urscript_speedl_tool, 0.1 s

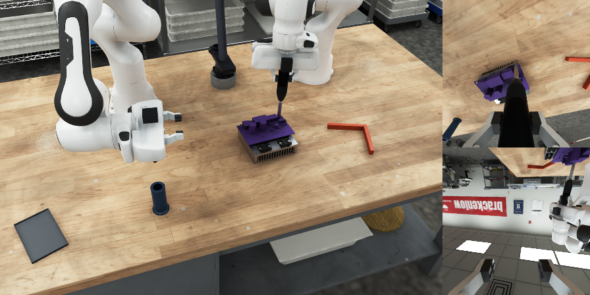R -109 657 791, 99 0 14, -14 0 99, 56. L 194 707 1087, 0 99 -10, 100 0 -4, 33. Camera 917, 0 68 74, 100 0 0

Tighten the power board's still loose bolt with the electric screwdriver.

speedl(in_tool([0.000, 0.000, 0.000, 0.00, 0.00, 0.00]), a=5) # right
rq_move(76) # right
speedl(in_tool([0.000, 0.000, 0.000, 0.00, 0.00, 0.00]), a=5) # left
rq_move(255) # left
